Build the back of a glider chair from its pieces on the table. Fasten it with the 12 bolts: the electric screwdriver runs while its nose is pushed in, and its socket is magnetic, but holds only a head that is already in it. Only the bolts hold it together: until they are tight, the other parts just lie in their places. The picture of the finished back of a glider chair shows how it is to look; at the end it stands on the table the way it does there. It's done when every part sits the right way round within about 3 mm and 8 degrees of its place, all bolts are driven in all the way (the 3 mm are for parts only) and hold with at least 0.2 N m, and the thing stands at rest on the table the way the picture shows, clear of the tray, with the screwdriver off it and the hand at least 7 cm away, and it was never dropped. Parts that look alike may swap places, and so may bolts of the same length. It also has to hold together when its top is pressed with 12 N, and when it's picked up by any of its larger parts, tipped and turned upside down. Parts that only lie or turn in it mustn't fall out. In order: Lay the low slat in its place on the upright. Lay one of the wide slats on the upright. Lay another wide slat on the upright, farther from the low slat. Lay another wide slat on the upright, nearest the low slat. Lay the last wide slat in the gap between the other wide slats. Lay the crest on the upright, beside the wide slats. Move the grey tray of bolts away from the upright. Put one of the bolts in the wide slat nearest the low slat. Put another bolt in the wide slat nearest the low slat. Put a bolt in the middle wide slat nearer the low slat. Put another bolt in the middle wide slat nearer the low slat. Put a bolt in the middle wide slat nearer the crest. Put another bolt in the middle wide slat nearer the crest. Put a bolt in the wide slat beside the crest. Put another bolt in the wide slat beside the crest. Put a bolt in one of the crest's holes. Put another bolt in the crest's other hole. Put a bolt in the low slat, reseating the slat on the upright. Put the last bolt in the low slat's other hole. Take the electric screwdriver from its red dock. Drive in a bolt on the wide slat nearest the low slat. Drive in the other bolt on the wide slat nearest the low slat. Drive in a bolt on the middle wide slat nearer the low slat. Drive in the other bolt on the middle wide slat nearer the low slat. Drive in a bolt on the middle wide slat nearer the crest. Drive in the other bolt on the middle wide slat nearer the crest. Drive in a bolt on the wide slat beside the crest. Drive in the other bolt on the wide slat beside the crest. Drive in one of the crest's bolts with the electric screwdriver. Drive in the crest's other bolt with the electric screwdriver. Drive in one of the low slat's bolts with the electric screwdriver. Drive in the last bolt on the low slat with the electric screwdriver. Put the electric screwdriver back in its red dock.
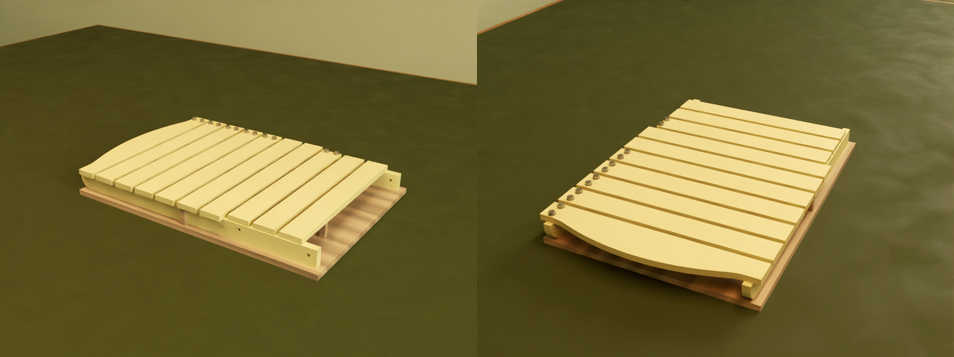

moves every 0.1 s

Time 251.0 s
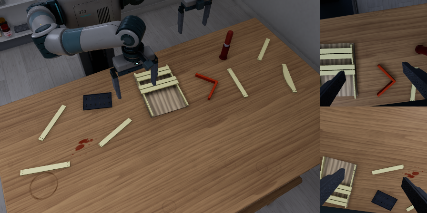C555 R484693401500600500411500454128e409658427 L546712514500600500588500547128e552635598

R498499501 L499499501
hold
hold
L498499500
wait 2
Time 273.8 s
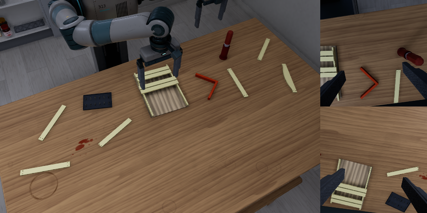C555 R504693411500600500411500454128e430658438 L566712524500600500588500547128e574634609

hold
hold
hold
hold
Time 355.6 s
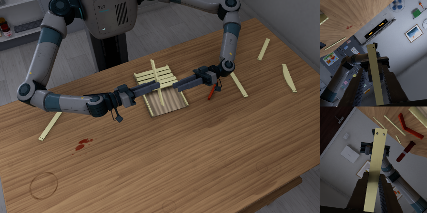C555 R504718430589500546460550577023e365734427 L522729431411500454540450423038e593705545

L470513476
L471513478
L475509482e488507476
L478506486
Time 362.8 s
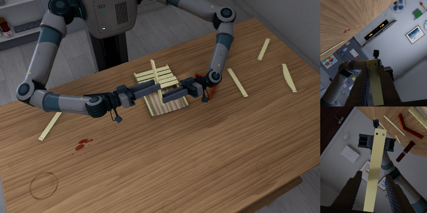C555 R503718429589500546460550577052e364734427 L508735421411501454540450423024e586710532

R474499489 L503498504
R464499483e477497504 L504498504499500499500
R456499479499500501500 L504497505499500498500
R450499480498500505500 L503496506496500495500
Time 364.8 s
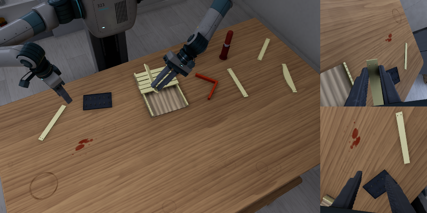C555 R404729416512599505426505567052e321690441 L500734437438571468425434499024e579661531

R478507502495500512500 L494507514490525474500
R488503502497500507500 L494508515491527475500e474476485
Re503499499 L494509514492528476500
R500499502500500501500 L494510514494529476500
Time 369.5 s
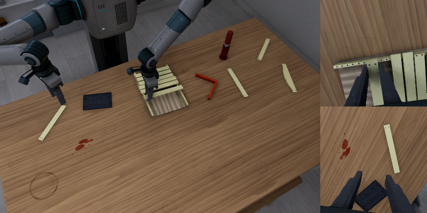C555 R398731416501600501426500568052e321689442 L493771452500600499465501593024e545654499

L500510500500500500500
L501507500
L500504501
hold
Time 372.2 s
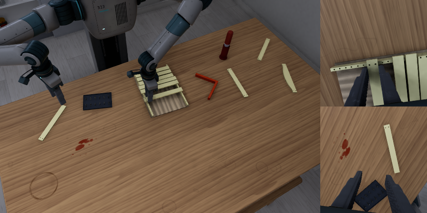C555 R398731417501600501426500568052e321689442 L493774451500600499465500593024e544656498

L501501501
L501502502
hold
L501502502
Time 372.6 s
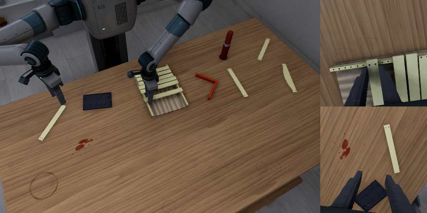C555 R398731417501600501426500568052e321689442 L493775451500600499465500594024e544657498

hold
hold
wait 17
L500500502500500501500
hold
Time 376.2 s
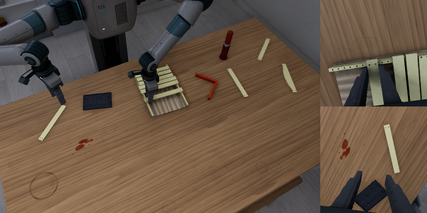C555 R398731417501600501426500568052e321689442 L493776452499600500464500593024e545657498

L500499501500500500506
hold
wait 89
L501497501
L501493501
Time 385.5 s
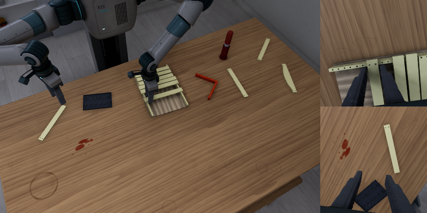C555 R398731417501600501426500568052e321689442 L493776452499600500464500593030e545657498

L503488502500499500500
L507483502500498500540
L515480504500495500540
L524477506500492500528
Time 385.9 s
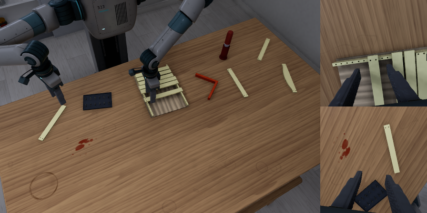C555 R398731416501600501426500568052e321689442 L496771452499600500462500593070e547655501

L535478509500488500500e529495524
L545480510500485500500
L554483512500482500500e541504533
L558485513500480500500e544510536
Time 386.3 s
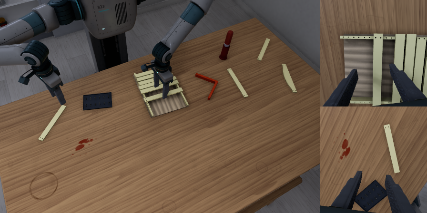C555 R398731417501600501426500568052e321689442 L510763455499600499447500585072e558652511

L560488513500479500500e544515538
L561490513500479499500e541519537
L562492513501479499500
L563492514501479499500e532515537
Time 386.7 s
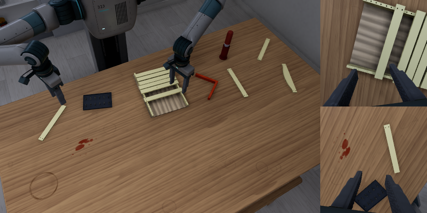C555 R398731417501600501426500568052e320689442 L532760459499600499426500568072e574658526

L563492515500479500500e530517538
L562491516500479499500
L561491515500479499500
L559492515500479499500e520516532
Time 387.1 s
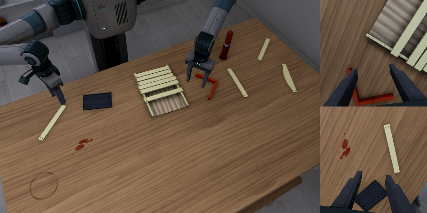C555 R398731417501600501426500568052e320689442 L554757464499600499411500546072e584662540

L559493514500479500500
L560494515500479500500
L562495515501479499500
L562496515501479499500
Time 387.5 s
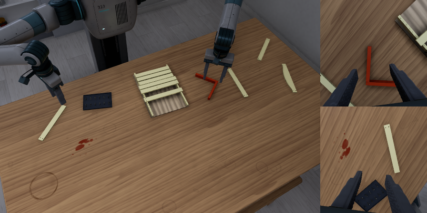C555 R398731417501600501426500568052e320689442 L576755469499600499402499521072e590667551

L562496515500479499500
L561496514500479499500e509514516
L560496513500479499500
L558497512500480499500
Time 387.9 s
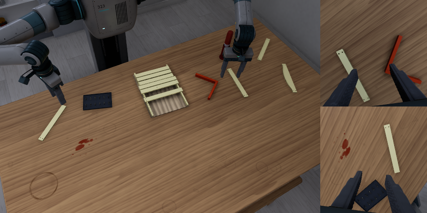C555 R398731417501600500426500568052e320689442 L598754474499600500400499495072e593671558

L552499511500482499500
L545500511500485499500
L534500509500489499500
L523499507500492499500
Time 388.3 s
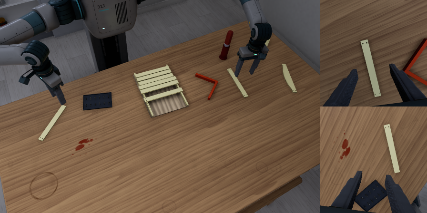C555 R398731417501600501426500568052e320689442 L615754478499600500403499475072e594674559

L513499504
hold
L501499501
hold
hold
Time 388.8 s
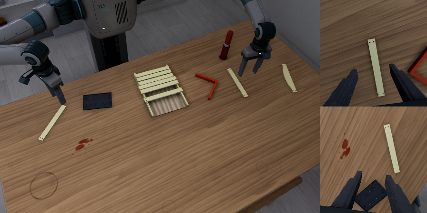C555 R398731417501600501426500568052e320689442 L618754478500600500404500472072e594675559

hold
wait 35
L499499501500500500468
L499503502
L498507504
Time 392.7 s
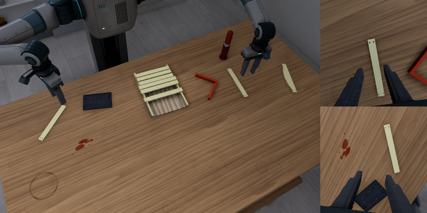C555 R398731417501600501426500568052e320689442 L618754478500600500404500472039e594675559

L497516507500499500500
L495524510
L494533513500499500500
L494538516500499500500
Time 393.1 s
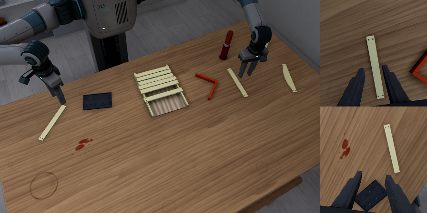C555 R398731417501600501426500568052e320689442 L617762481500600500404500471040e596678562

L494539515500498500500
L494537512
L495532510e503520505
L497527508
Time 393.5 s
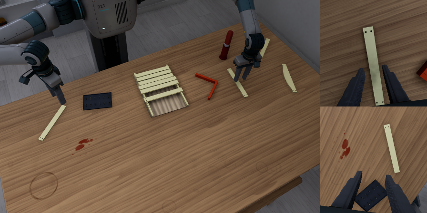C555 R398731417501600501426500568052e320689442 L615776486500600501405500469040e597684565

L498519505
L500512503
L500507501
L500505501
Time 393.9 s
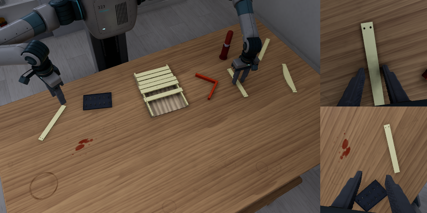C555 R398731417501600500426500568052e321689442 L615782487500600500405500469040e598688566

hold
hold
hold
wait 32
L499499501499500500496
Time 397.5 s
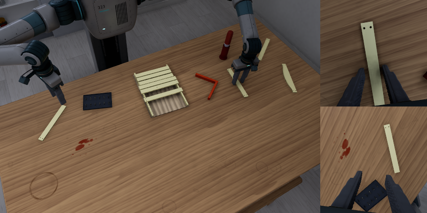C555 R398731417501600501426500568052e321690442 L615782487500600500405500469040e598688565

hold
L500499501500500500496
hold
L500499500500500500496
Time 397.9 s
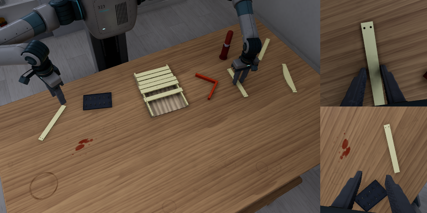C555 R398731417501600501426500568052e321690442 L615782487500600500405500469028e598688566

hold
L499499501500500499496
hold
L499499501500500500496
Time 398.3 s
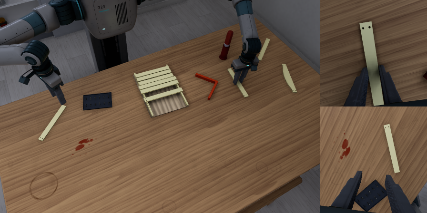C555 R398731417501600501426500568052e321690442 L615782487501600500405501469024e598688566

hold
R500499501500500500514
R501499501500502499500 L500497501
R504499500501504498500 L500493500500500500496
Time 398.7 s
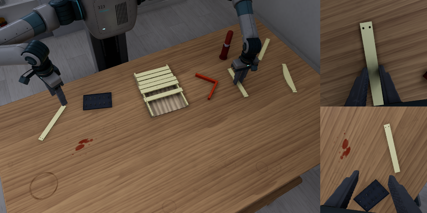C555 R398731417501600501427500569066e321690442 L615782487500600500405500469023e598688566

R509499500503508496500 L500487500
R515499499505513493500 L499481501
R521499498508518491500 L498474501500499500500
R527498498510523488500 L496468501500499501500
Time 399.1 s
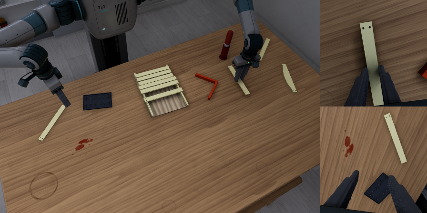C555 R404731416510599507440501580066e322690441 L615775487500600500405500469023e598686567

R532498498513527487500 L491463497499498503500
R534499498514529487500 L484461492497498506500
R536498498516529487500 L475460487496496509500
R536497498518529487500 L467460482495494513500
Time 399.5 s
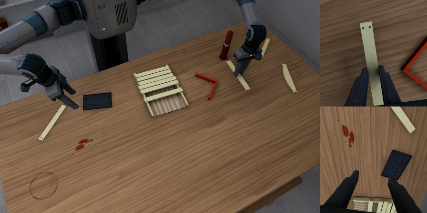C555 R417731415530594518471491595066e324692439 L609762483493600496407492465023e597682569

R536496498519528488500 L458460479494492516500e498491496
R535496498521528489500 L451462476492491519500
R535496498522527490500 L446464474492491521500
R535495497524526490500 L443466473492491523500
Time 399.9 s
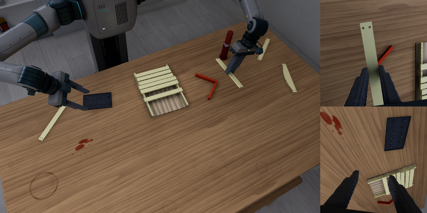C555 R430730414549582528502467594066e325695438 L591748474471595485416468457023e597680568

R535495497525524491500 L441467472492491524500e500502494
R535495497526523492500 L440467471493490524500
R535495498527522492500 L440468471493491525500
R536495498529521493500 L440470471494491526500
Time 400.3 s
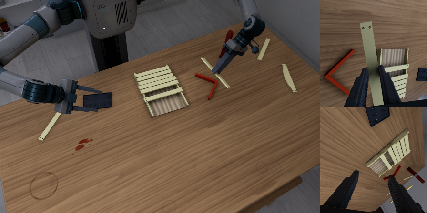C555 R443728413566566536522437575066e329699436 L570737464448581473434442452023e597680567

R535495498530519493500 L440472470494491526500
R535495497531518494500e515512492 L439474470495492527500e500513488
R534495497532516495500 L440475470495493527500
R533494496532515495500 L441476470496493528500
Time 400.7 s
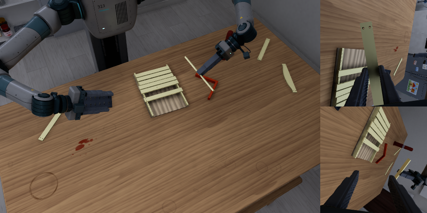C555 R455726411578545543530413539066e333703433 L549728453428559463461422451023e597685563

R533494496533513496500 L441477471496493528500
R533494496534511496500 L440479471497494528500
R533493496534509496500 L440481471497495528500
R533492496534508496500 L441483471497496528500
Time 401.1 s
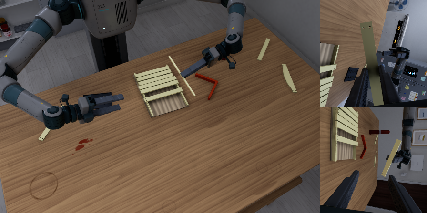C555 R467725410586523546528404495066e340710430 L527720442415531457493412452023e596694557

R533492497532506497500 L445488472497497527500e492539470
R533493501528504497500e526518492 L449492475498497524500
R530495503522503498500 L456496478498498518500
R526495505517502498500 L463497482499499513500
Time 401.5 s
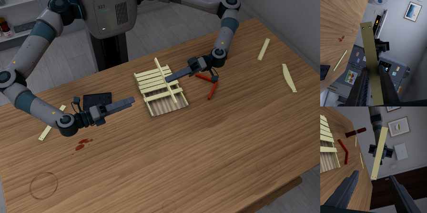C555 R479723409588504546524411462066e349716427 L510718433411506454518413455023e593706547

R520497506511501499500 L472499488499499508500
R515498507 L482499492
R510499506 L490499496
L496499499500500501500
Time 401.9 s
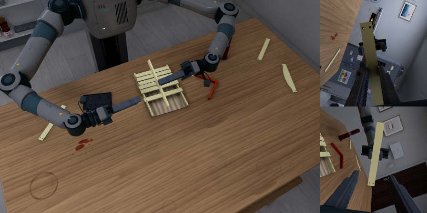C555 R484722411589500546524413456066e353719426 L504717430412501453523414455023e591711542

R501499502
hold
hold
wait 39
R502499501500500500472
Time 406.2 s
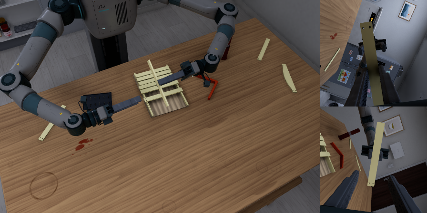C555 R484722411589501546523413456066e353719426 L504718429411501454523414455023e591711541

R506500502
R512501502
R519502502
R527504502
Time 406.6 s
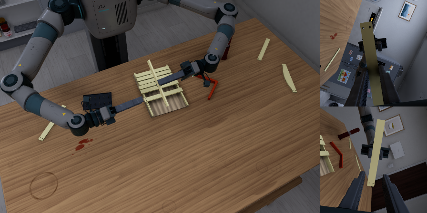C555 R488723411589500546523413456038e356719425 L503718429411501454523414455023e591711541

R535506504501501500500
R540508505
R540508506
R535506505
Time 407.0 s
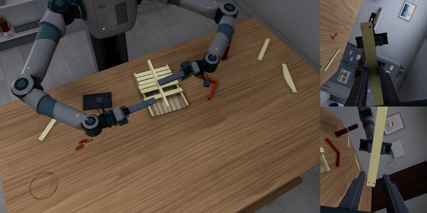C555 R501726412589500546523414455038e367722423 L504718429411501454523414455023e591711541

R529504506500500500500
R523503506
R516501506
R510500505 L499499501
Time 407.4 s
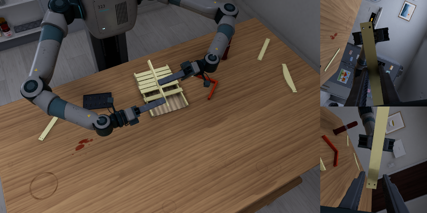C555 R511727414589500546523414455038e375723422 L504718430411501454523414455023e591711541

R505500503
hold
R501499502
hold
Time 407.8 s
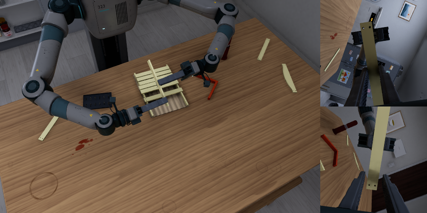C555 R512728415589500546523414455038e376724422 L504718430411501454523414455023e591711541

hold
hold
R499499501
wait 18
R499500502
hold
